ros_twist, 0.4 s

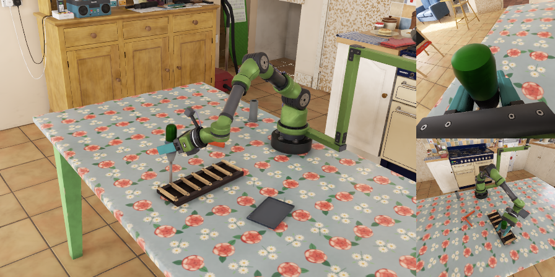R 597 -14 151, 47 -76 -44, -86 -50 -5, 42. Camera 1245 1129 814, -53 -73 -43, -82 58 2

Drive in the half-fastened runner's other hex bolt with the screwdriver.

twist: {linear: {x: 0.000, y: 0.000, z: -0.002}, angular: {x: 0.00, y: 0.00, z: 0.00}}
gripper: {position: 0.033}
